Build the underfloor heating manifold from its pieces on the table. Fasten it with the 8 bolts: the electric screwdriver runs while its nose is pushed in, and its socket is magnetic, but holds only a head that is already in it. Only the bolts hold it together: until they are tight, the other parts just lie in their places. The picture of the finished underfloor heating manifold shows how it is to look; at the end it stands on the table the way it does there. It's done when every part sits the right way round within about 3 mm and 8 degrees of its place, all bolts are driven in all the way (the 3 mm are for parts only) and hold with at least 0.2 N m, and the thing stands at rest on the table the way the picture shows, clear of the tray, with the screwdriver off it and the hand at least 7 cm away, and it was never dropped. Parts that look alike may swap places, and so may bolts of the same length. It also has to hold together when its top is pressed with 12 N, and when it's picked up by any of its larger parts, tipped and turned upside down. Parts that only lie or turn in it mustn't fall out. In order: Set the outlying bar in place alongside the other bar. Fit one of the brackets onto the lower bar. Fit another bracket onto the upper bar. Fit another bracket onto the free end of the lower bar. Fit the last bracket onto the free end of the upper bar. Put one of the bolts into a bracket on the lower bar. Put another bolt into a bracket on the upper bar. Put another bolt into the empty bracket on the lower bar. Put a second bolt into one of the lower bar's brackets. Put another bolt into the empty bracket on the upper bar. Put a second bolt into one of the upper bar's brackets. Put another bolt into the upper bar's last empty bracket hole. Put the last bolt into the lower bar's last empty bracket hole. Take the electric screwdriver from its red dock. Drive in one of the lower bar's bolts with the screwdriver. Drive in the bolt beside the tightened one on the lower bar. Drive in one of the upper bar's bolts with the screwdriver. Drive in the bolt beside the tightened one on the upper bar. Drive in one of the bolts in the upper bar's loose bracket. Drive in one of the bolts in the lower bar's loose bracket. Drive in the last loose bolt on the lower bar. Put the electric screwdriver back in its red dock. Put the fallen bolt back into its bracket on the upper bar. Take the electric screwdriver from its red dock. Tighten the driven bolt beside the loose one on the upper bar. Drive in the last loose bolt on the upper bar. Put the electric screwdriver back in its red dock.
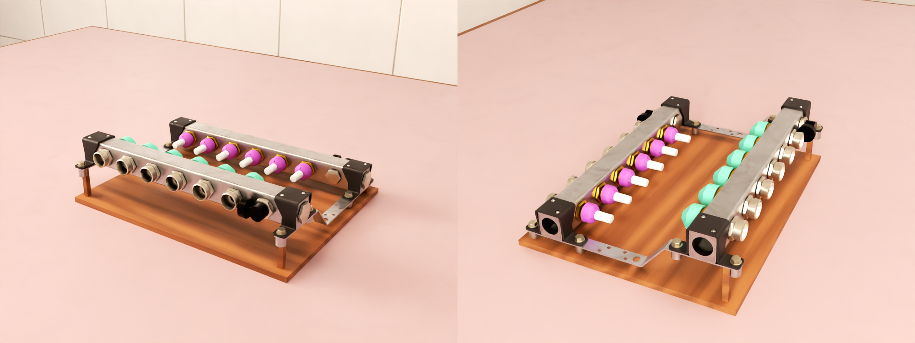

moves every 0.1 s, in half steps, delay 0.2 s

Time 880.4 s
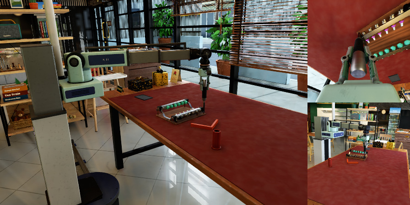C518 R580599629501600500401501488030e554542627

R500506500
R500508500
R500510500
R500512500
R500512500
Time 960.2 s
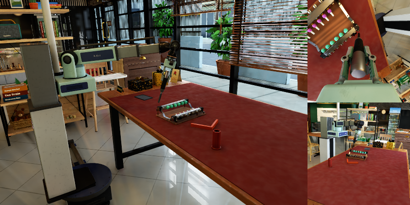C518 R514584640470595491405470496030e507532645

B500538500
B500523500
hold
hold
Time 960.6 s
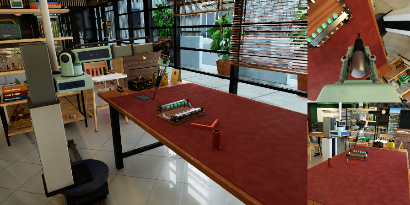C518 R505584657470595490405470496030e498532661

hold
hold
hold
hold
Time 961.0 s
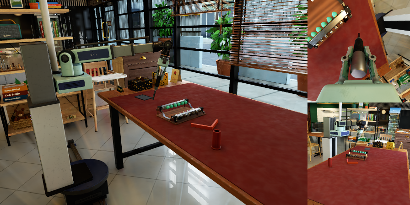C518 R505584657470595491405470496030e497532662

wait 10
R502498498
R511494487
R522492469
R540488445500500502500
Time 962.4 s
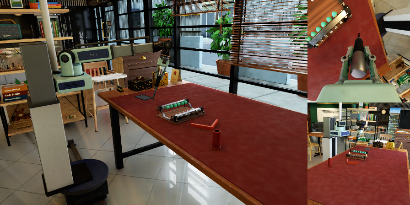C518 R505584657470595490405470496030e498532662

R553486426500500504500
R558488418
R554496422500500504500
R538506439
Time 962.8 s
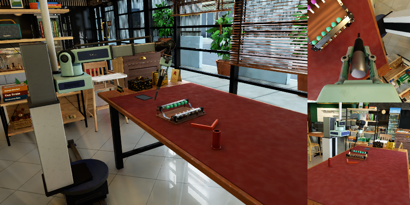C518 R511582648469595491405469496030e506530653

R523514456
R512514475
hold
hold
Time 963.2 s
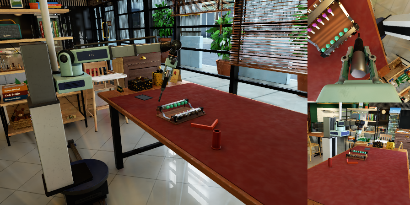C518 R517583639468594491406467496030e511531647

hold
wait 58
R500498502498500500500
R498498506496498500500
hold
